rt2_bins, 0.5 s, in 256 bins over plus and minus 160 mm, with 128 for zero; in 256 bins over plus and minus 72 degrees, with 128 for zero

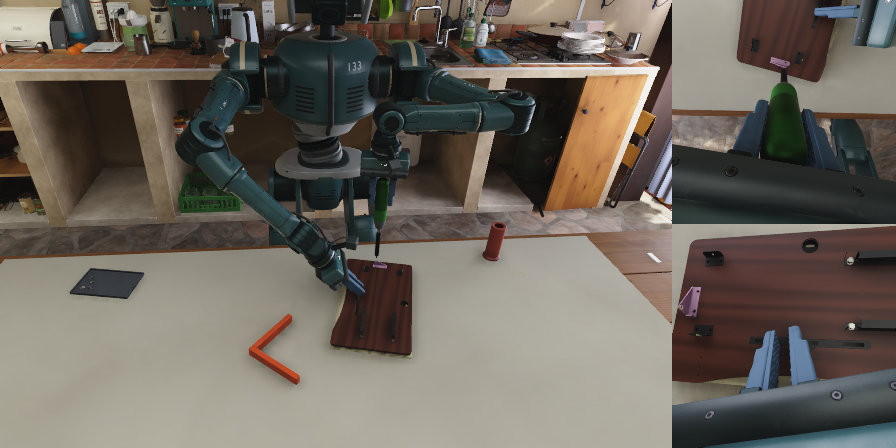R 437 48 791, 1 65 -76, 100 -1 0, 12. L 326 112 978, 0 0 -100, -21 -98 0, 33. Base. Camera 1277 -111 1543, -83 10 -55, 10 99 2

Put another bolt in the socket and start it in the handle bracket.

0 128 128 128 128 128 128 228 135 125 124 128 128 128 255 128 128 128
